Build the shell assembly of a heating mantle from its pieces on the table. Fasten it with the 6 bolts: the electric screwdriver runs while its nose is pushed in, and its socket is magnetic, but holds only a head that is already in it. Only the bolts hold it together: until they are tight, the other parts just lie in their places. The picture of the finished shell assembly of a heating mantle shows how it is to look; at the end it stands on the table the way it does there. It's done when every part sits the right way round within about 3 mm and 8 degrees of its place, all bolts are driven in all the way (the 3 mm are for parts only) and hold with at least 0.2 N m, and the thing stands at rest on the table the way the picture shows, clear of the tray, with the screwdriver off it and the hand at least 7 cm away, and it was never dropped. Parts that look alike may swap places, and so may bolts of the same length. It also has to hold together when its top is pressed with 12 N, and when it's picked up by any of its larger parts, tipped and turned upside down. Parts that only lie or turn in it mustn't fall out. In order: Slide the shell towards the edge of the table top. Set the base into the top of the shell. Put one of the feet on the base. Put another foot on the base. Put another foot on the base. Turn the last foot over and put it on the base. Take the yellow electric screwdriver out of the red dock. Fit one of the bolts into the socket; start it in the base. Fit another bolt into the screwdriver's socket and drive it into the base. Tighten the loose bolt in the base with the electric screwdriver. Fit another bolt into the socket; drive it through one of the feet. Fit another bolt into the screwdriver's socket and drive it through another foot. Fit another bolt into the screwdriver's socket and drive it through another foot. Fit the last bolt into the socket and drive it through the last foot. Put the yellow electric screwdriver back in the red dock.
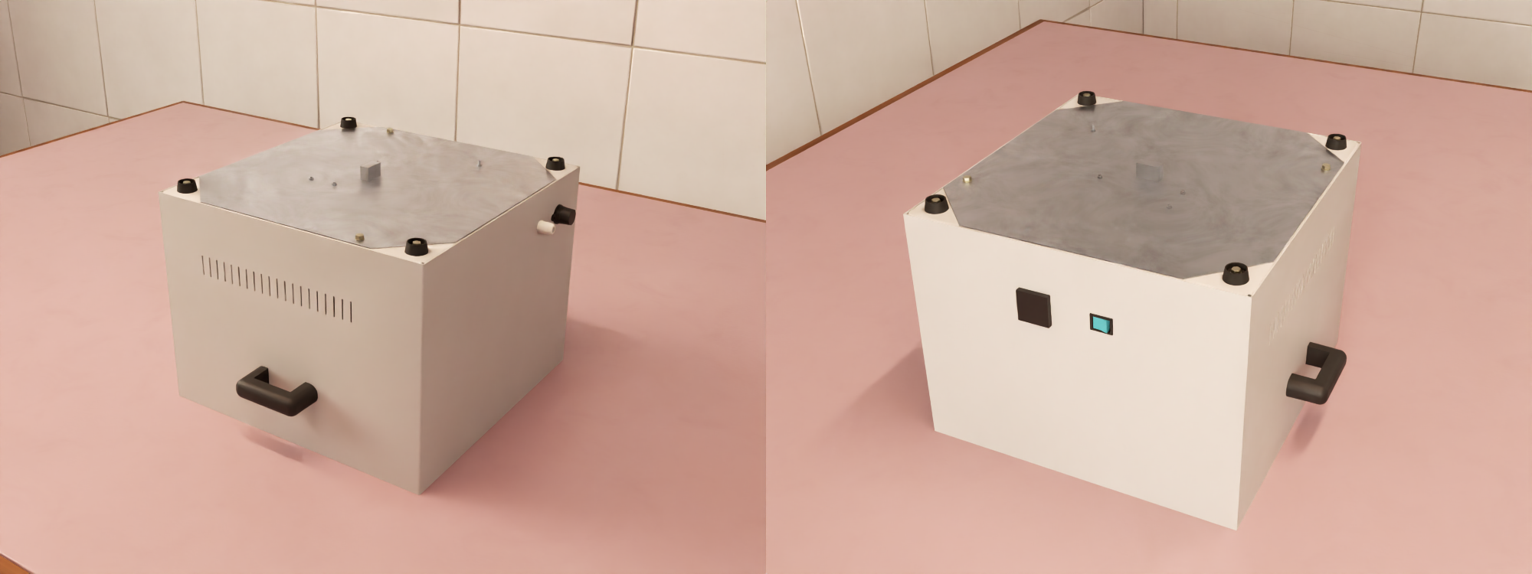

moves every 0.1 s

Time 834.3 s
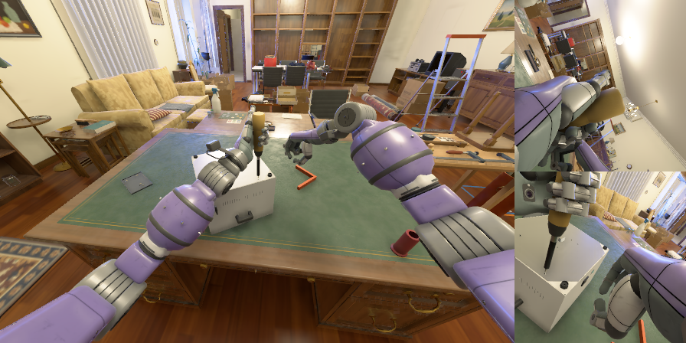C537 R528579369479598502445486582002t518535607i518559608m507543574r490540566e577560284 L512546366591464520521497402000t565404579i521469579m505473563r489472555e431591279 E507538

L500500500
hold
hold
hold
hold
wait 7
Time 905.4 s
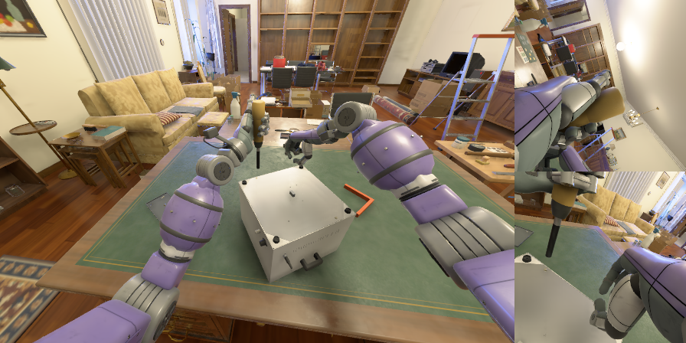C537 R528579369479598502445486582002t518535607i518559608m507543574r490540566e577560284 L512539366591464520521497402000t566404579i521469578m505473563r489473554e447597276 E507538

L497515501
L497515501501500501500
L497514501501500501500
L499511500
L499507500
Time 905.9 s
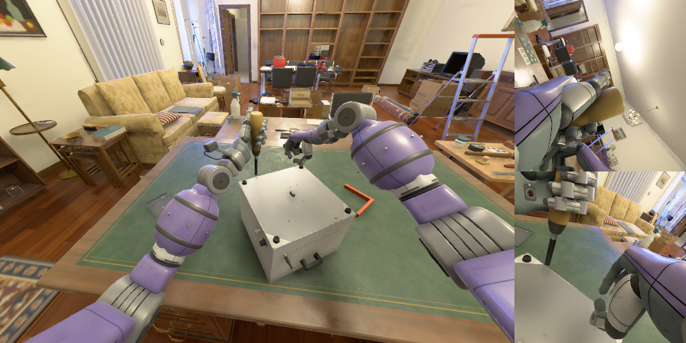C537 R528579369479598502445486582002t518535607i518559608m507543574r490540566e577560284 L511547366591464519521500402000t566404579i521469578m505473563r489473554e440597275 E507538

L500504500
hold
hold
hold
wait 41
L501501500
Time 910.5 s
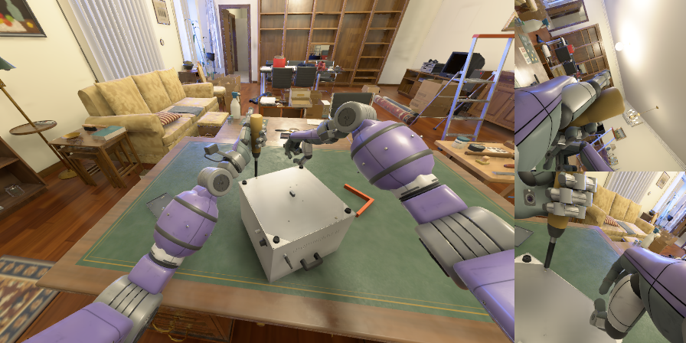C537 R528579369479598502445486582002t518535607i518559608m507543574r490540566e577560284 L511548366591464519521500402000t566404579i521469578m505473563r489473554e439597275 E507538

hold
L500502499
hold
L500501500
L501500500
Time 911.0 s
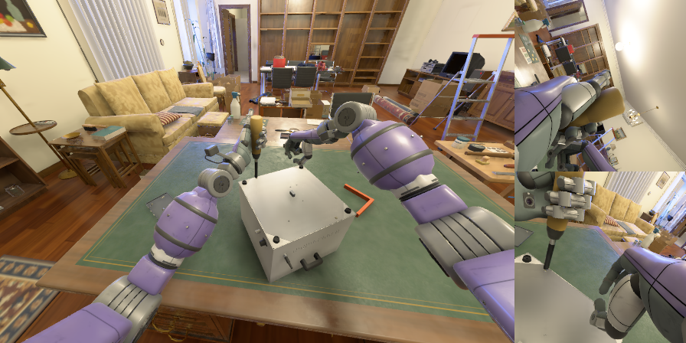C537 R528579369479598502445486582002t518535607i518559608m507543574r490540566e577560284 L511549366591464519521499402000t566404579i521469578m505473563r489473554e439597274 E507538

L501501500
hold
hold
hold
hold
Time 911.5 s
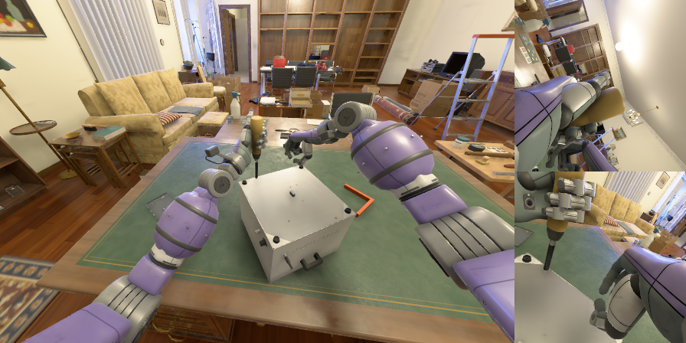C537 R528579369479598502445486582002t518535607i518559608m507543574r490540566e577560284 L511549366591464519521500402000t566404579i521469578m505473563r489473554e439597274 E507538

hold
hold
hold
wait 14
L500501500
L500503500
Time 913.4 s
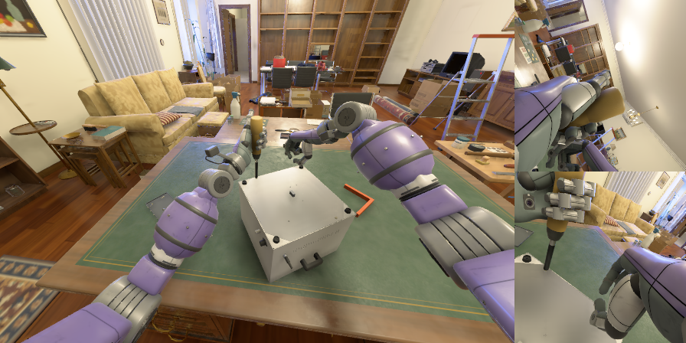C537 R528579369479598502445486582002t518535607i518559608m507543574r490540566e577560284 L511549366591464519521500402000t566404579i521469578m505473563r489473554e439597274 E507538

L500505500
hold
L500505501
L501504501
hold
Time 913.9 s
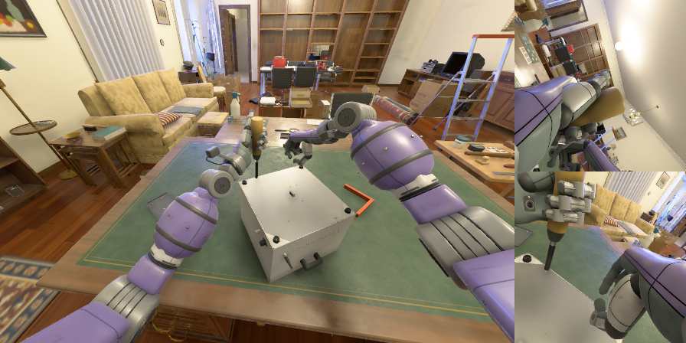C537 R528579369479598502445486582002t518535607i518559608m507543574r490540566e577560285 L511550366592465519520500402000t566405579i521469578m505473563r489473554e438597275 E507538

L500504500
L500505500
hold
hold
hold
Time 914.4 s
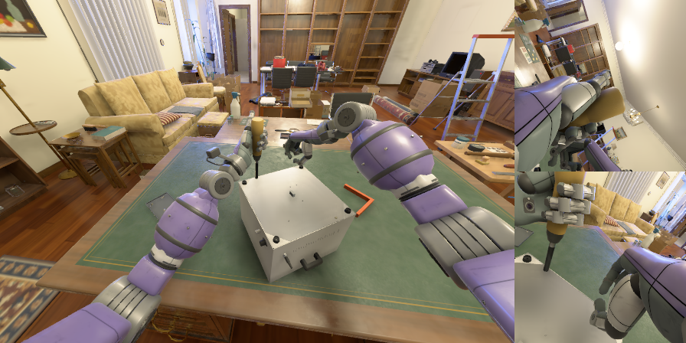C537 R528579369479598502445486582002t518535607i518559608m507543574r490540566e577560285 L512550366592465519521500402000t566405579i521469578m505473563r489473554e438597274 E507538

L500504501
hold
hold
hold
L500504500
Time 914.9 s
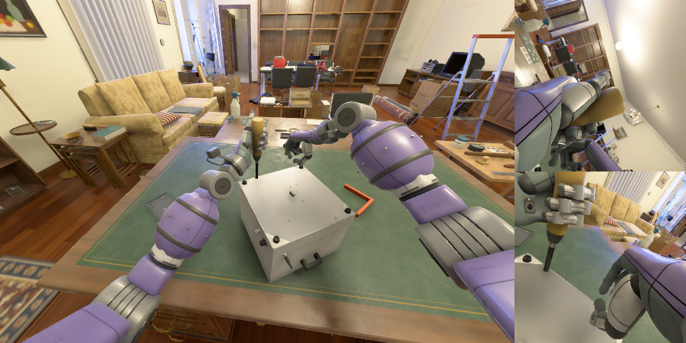C537 R528579369479598502445486582002t518535607i518559608m507543574r490540566e577560285 L512550366592465519521500402000t566405579i521469578m505473563r489473554e438597275 E507538

hold
hold
L500504501
hold
hold
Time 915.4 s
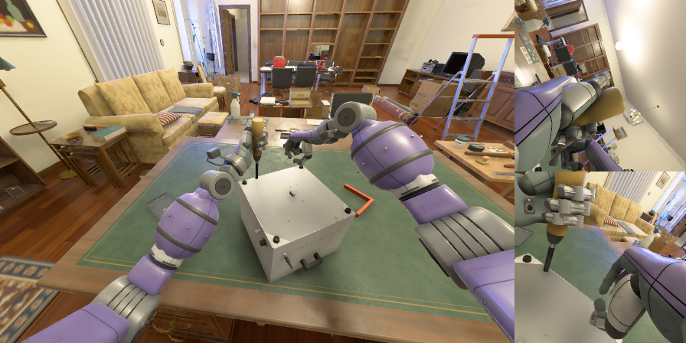C537 R528579369479598502445486582002t518535607i518559608m507543574r490540566e577560285 L512550366592465519521500402000t566405579i521469578m505473563r489473554e438597275 E507538

L499504500
hold
L500505501
L500504501
hold
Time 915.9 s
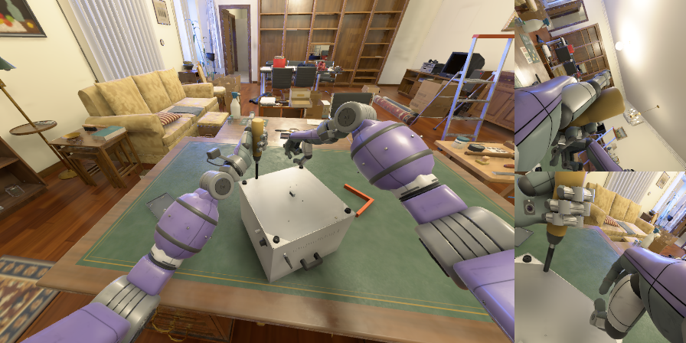C537 R528579369479598502445486582002t518535607i518559608m507543574r490540566e577560285 L512551366592465519521500402000t566405579i521469578m505473563r489473554e438597275 E507538

L500504500
hold
hold
hold
L500504501
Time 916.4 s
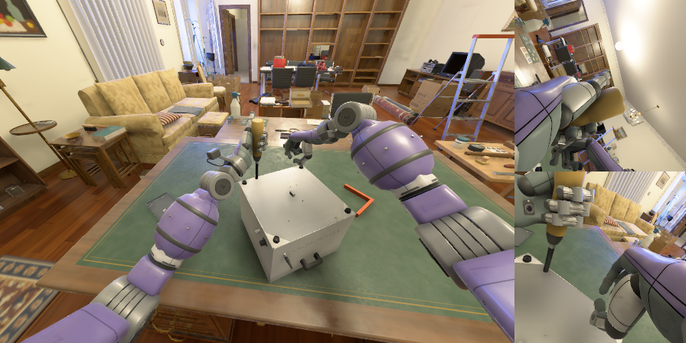C537 R528579369479598502445486582002t518535607i518559608m507543574r490540566e577560285 L512551366592465519521500402000t566405579i521469578m505473563r489473554e438597274 E507538

hold
Le508505495
hold
hold
hold
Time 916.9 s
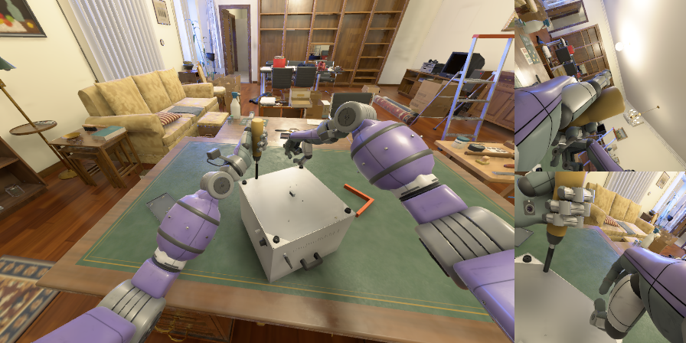C537 R528579369479598502445486582002t518535607i518559608m507543574r490540566e577560285 L511551366592465520521500402000t566405579i521469579m505473564r489473555e441598273 E507538

L500504500
hold
hold
L500505500
hold
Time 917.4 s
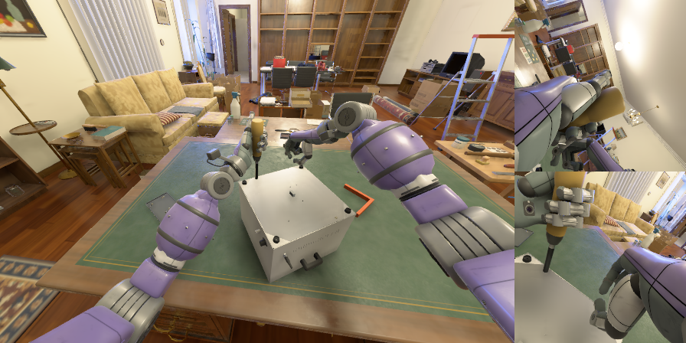C537 R528579369479598502445486582002t518535607i518559608m507543574r490540566e577560285 L512551366592465519521500402000t566405579i521469578m505473564r489473555e440598274 E507538

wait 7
L500505501
hold
hold
L500505500
hold
hold
hold
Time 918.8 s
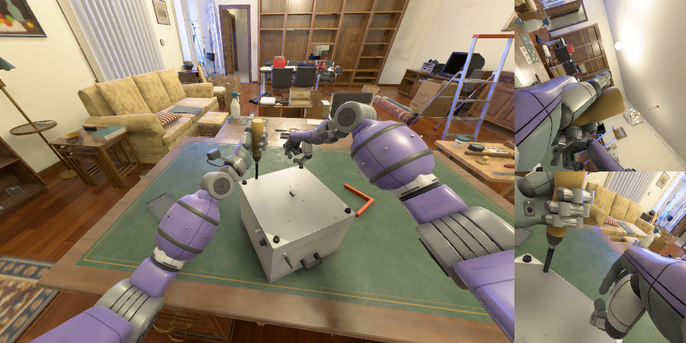C537 R528579369479598502445486582002t518535607i518559608m507543574r490540566e577560285 L512551366592465519521500402000t566405579i521469578m505473564r489473555e440598274 E507538

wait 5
Le505503496
hold
hold
hold
hold
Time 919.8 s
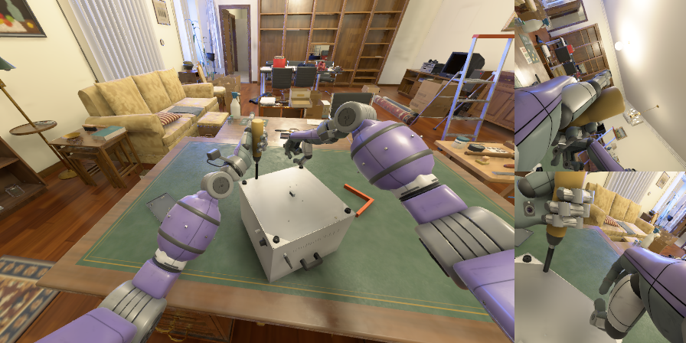C537 R528579369479598502445486582002t518535607i518559608m507543574r490540566e577560285 L512551366592465519521500402000t566405579i521469578m505473564r489473555e441598273 E507538

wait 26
L499504500
L499502500
L499501501
L498500501
hold
hold
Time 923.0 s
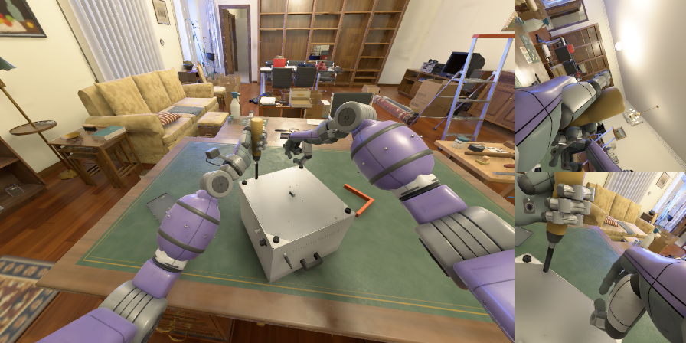C537 R528579369479598502445486582002t518535607i518559608m507543574r490540566e577560284 L511550366591464519520500402000t566405579i521469578m505473564r489473555e442598273 E507538

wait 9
L500503500
hold
L500504500
hold
L500504501
hold
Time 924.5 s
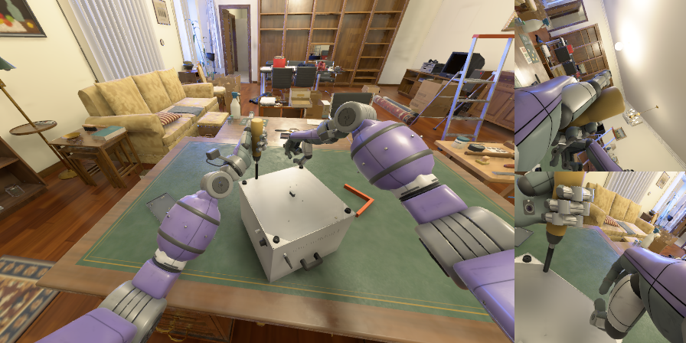C537 R528579369479598502445486582002t518535607i518559608m507543574r490540566e577560285 L511551366591464519521500402000t566405579i521469578m505473564r489473555e441598273 E507538

L500504500
L501504500
hold
hold
hold
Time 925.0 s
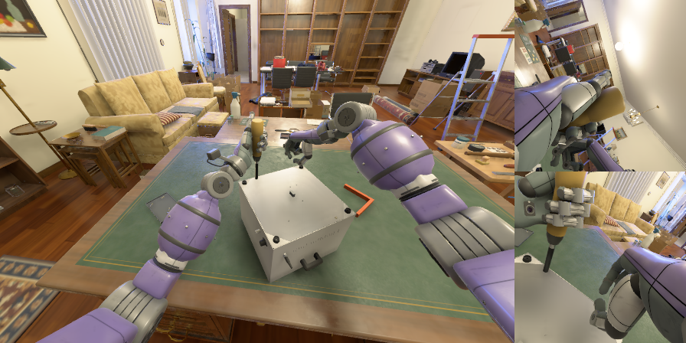C537 R528579369479598502445486582002t518535607i518559608m507543574r490540566e577560285 L512551366592465519521500402000t566405579i521469578m505473564r489473555e442598273 E507538

hold
L500504500
hold
hold
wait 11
Le506503496
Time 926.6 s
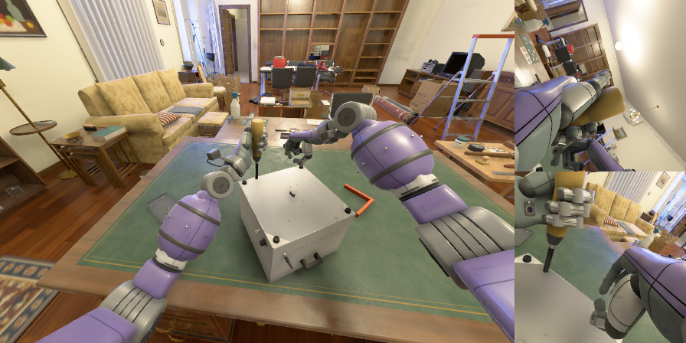C537 R528579369479598502445486582002t518535607i518559608m507543574r490540566e577560285 L512551366592465519521500402000t566405579i521469578m505473564r489473555e441598273 E507538

hold
hold
hold
L500504500
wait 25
L500503500
L500502501
L499500501
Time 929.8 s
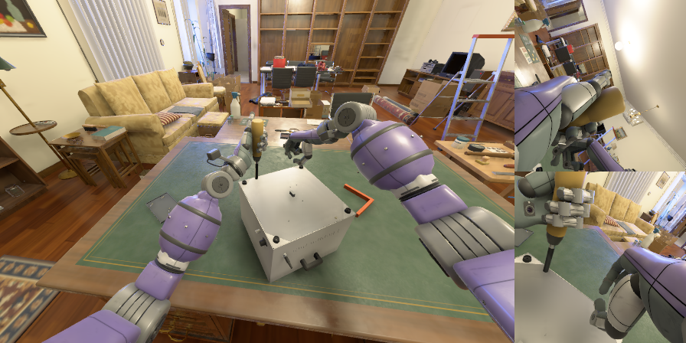C537 R528579369479598502445486582002t518535607i518559608m507543574r490540566e577560285 L512551366592465519521500402000t566405579i521469578m505473564r489473555e443599272 E507538

L499499500
L499500500
L499501500
L499501500
hold
hold
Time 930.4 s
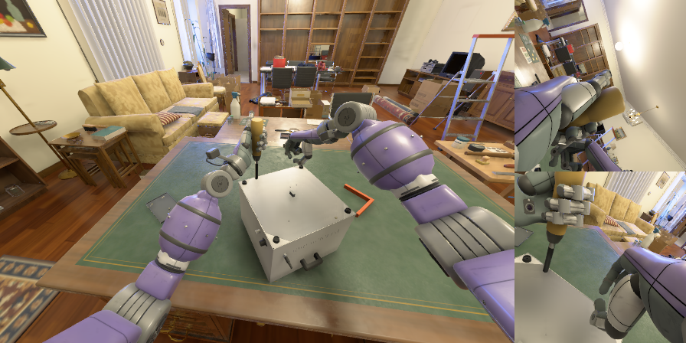C537 R528579369479598502445486582002t518535607i518559608m507543574r490540566e577560284 L511550366591464519520500402000t566405579i521469578m505473564r489473555e444599272 E507538

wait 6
L499502500
L499503500
L500503500
hold
L500503501
